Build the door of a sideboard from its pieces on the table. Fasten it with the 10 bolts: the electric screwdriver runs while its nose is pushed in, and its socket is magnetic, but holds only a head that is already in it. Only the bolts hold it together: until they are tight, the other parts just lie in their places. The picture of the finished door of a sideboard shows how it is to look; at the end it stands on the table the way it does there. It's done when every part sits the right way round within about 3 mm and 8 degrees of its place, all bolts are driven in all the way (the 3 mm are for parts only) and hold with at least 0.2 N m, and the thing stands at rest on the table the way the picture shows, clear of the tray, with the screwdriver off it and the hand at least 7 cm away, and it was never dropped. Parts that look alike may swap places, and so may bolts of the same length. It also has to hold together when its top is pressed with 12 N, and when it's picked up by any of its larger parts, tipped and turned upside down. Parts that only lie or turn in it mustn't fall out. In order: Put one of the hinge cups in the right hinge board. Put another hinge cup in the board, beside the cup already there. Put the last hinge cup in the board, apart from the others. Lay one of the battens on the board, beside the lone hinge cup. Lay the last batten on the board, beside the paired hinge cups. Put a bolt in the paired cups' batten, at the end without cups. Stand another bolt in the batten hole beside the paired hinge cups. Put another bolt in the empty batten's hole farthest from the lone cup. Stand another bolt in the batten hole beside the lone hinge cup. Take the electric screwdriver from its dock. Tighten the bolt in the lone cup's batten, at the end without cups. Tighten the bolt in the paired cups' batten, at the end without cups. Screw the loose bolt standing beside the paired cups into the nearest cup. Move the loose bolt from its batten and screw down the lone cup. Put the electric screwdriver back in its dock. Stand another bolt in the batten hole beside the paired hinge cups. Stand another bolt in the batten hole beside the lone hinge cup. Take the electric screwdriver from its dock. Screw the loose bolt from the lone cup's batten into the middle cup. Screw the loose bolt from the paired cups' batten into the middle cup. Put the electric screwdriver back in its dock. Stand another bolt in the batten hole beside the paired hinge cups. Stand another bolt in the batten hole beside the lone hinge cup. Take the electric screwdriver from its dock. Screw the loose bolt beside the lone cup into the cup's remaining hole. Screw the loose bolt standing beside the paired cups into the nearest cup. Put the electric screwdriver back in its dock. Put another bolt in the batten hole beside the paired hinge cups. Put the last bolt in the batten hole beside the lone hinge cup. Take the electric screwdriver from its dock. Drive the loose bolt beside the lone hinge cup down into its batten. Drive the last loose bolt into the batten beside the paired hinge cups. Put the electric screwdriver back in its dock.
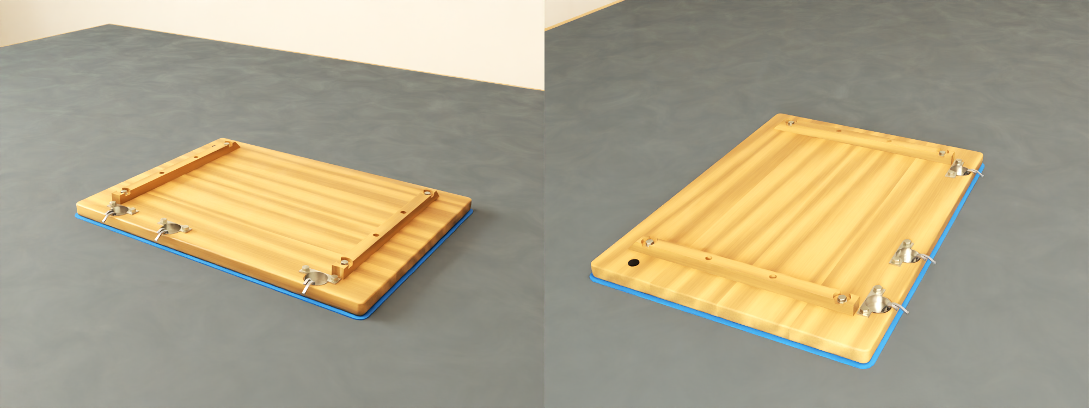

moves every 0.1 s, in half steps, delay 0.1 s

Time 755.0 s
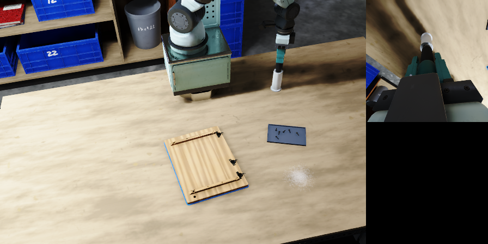C545 R586753585500600500475500403036e544626571

R500506500
R500504500
R500502500
hold
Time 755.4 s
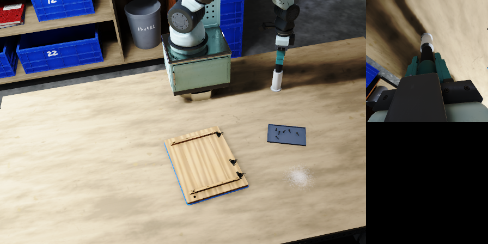C545 R586755586500600500475500403036e545627571

hold
hold
R500500500
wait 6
Re503496520
R500502500500500500526
hold
hold
